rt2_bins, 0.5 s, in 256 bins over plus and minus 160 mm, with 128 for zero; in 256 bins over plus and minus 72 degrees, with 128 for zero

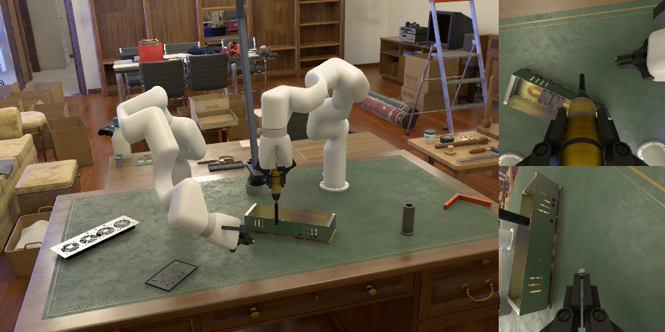R 513 -171 72, -21 79 -58, 61 -36 -71, 2. L 502 -59 263, 0 0 -100, -12 -99 1, 33. Camera 1867 -446 856, -91 20 -36, 24 97 -5

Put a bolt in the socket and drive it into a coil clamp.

0 128 158 128 154 75 154 255 128 128 128 128 128 128 255
